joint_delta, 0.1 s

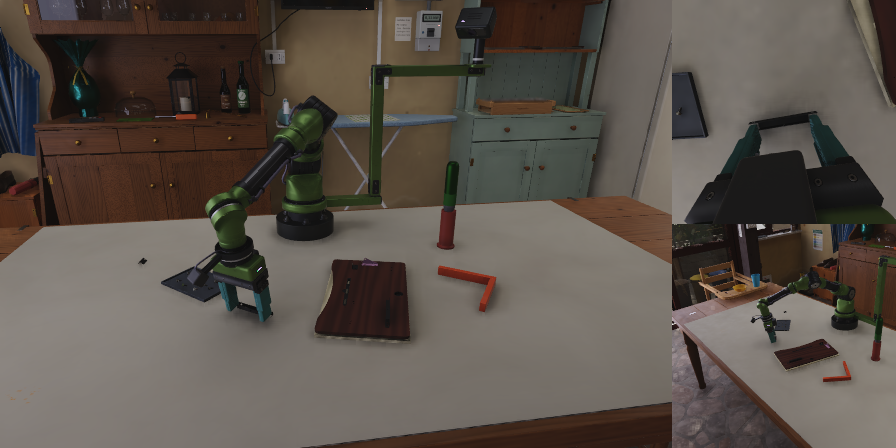R joints -6 57 -44 77 15 86 148, 457 -152 25, -15 10 -98, 59 81 -1, 71. Camera 1257 -93 507, -92 14 -36, 15 99 0

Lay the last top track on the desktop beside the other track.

R493487505511502469469496
